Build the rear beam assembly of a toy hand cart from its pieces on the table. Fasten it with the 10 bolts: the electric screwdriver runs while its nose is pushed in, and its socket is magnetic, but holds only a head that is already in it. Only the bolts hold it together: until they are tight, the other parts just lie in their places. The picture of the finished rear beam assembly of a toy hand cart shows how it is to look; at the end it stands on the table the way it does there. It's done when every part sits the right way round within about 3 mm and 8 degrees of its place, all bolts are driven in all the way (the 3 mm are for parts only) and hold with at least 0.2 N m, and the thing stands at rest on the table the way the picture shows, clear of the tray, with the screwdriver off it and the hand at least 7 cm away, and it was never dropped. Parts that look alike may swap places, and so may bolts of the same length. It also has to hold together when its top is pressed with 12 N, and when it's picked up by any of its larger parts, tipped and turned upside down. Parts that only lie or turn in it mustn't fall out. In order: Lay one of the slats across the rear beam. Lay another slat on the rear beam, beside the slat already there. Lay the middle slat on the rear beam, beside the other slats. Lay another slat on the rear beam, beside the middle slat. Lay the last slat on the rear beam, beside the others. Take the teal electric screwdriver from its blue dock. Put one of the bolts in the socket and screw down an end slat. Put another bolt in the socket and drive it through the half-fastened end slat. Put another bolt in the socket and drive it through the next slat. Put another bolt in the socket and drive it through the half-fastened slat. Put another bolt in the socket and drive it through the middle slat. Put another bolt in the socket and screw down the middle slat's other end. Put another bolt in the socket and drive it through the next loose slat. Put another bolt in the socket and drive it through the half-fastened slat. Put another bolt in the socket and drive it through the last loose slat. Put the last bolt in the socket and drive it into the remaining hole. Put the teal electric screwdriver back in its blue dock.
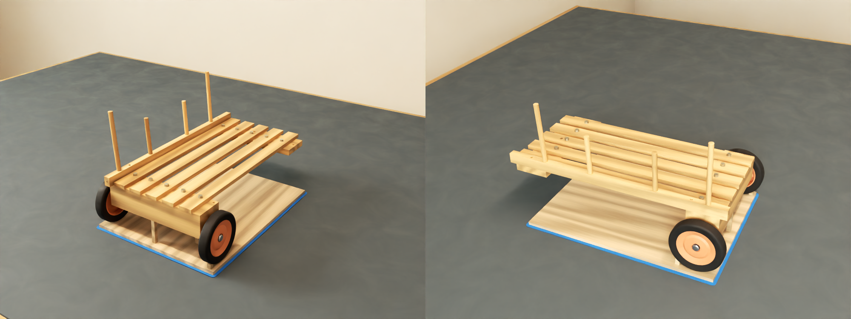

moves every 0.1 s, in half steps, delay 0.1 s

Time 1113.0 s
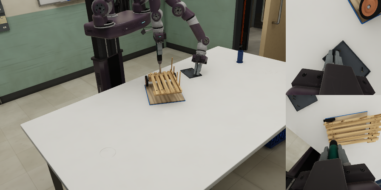C528 R515642650501600500512500401030e498516651 L578695677472586458416500555009e554589714

hold
hold
R500504502
hold
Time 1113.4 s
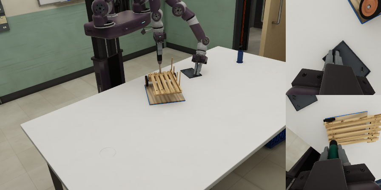C528 R515642650501600500512500401031e498516651 L578695677472587458416500555009e554589714

R500502502
R500502500502502500500
hold
hold
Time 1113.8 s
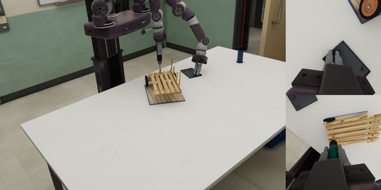C528 R515642650501600501512500401030e498516651 L578695677472587458416500555009e554589714

hold
hold
R500504502
hold
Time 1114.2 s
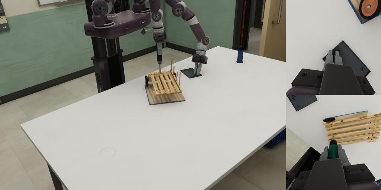C528 R515642650501600501511500401030e498516651 L578695677472587458416500555009e554589714

hold
hold
R500502502500502498490
R498502501500502498490
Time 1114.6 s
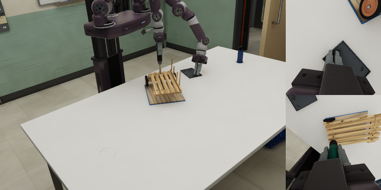C528 R516642650501600501512500401031e499517651 L578695677472587458416500555009e554589713

R500502502502500499490
hold
hold
hold
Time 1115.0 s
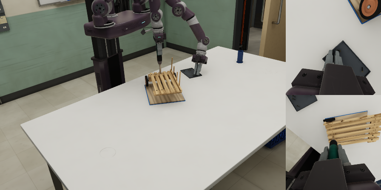C528 R515642650502600501511501401031e498516651 L578695677472587458416500555009e554589713

hold
R502502500502502500500
hold
hold
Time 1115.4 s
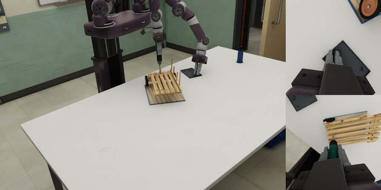C528 R515642650502600500511500401031e498516651 L578695677472586458416500555009e554589714

hold
Re476514505
hold
L496498499500500500497
